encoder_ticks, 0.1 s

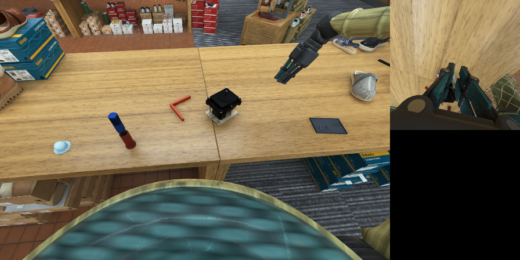R joints 130 47 32 88 -35 -66 87, 784 -366 187, -10 38 -92, -97 -23 1, 14. Torso joints 574. Base. Camera 125 3 653, 59 3 -81, 6 -100 0
3523,2578,2407,3047,1651,1299,3041,14,574,0,0,2048

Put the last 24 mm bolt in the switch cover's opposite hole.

3580,2580,2348,3082,1613,1330,3118,9,574,0,0,2048
